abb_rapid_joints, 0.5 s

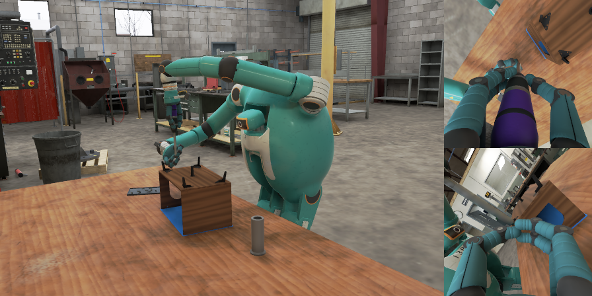R joints 13 54 -17 95 -33 62 -136, 398 -194 939, 17 98 1, 62 -10 -78, 0, tips 0 -4 129, 12 4 130, -12 4 130. L joints 125 0 -86 45 -58 93 109, 398 -194 1079, -7 4 -100, 77 64 -2, 18, tips 0 20 144, 12 -10 146, -12 -20 146. Torso joints 485. Base. Camera 1099 1338 1319, -51 -84 -20, -85 52 -3
T_ROB_R: MoveAbsJ [13.1,54.1,-17.5,95.3,-33.4,61.7,-136.0], vmax, fine, tool0;
T_ROB_R: g_MoveTo 0.0;
T_ROB_R: Set_thumb [0.0,-3.8,128.5];
T_ROB_R: Set_index [11.5,3.5,130.1];
T_ROB_R: Set_middle [-11.5,3.8,130.2];
T_ROB_L: MoveAbsJ [124.8,0.1,-86.3,45.3,-58.4,92.7,109.1], vmax, fine, tool0;
T_ROB_L: g_MoveTo 17.9;
T_ROB_L: Set_thumb [0.0,19.8,144.4];
T_ROB_L: Set_index [11.5,-10.1,145.7];
T_ROB_L: Set_middle [-11.5,-20.4,145.6];
Set_torso [484.8];
Set_base [0.0,0.0,0.0];

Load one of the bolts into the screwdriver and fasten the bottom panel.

T_ROB_R: Set_thumb [0.0,-1.0,127.1];
T_ROB_R: Set_index [11.5,1.1,128.5];
T_ROB_R: Set_middle [-11.5,1.4,128.6];
T_ROB_L: MoveAbsJ [124.4,-0.8,-85.0,44.6,-61.3,94.0,89.0], vmax, fine, tool0;
T_ROB_L: g_MoveTo 3.2;
T_ROB_L: Set_thumb [0.0,-9.9,129.1];
T_ROB_L: Set_index [11.5,-1.1,142.4];
T_ROB_L: Set_middle [-11.5,12.7,126.7];
Set_base [-0.1,0.1,0.0];
